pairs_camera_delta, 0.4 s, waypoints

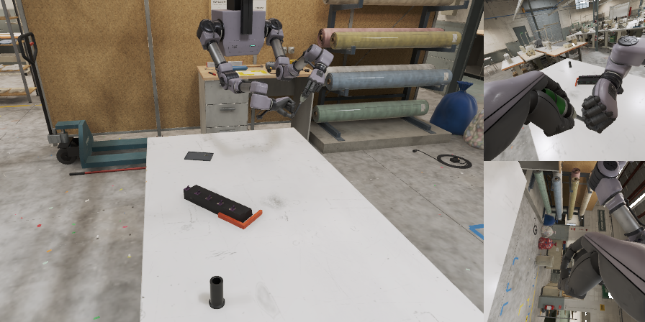R 271 -232 1712, 83 55 7, 34 -61 71, 0, tips 16 39 109, 21 50 109, 5 44 67, -12 41 59, -27 39 53. L 313 -334 1681, -44 84 32, 10 -31 95, 28, tips 14 -25 124, 22 -67 125, 5 -68 125, -12 -43 56, -28 -40 51. Base. Camera 831, 2 -89 -45

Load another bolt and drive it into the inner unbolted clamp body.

R: position x=+0 y=-1 z=+0 grip=+1 thumb thumb_x=+0 thumb_y=+4 thumb_z=-2 index index_x=+0 index_y=-3 index_z=-3 middle middle_x=+0 middle_y=+0 middle_z=+0 ring ring_x=+0 ring_y=+0 ring_z=+1 little little_x=+0 little_y=+0 little_z=+0 | L: position x=-1 y=+1 z=-1 rotation rx=+1.9 ry=-4.4 rz=-1.4 grip=-15 thumb thumb_x=+4 thumb_y=-32 thumb_z=-11 index index_x=+0 index_y=+18 index_z=-6 middle middle_x=-1 middle_y=+18 middle_z=-8 ring ring_x=+0 ring_y=+1 ring_z=+0 little little_x=+0 little_y=+1 little_z=+1
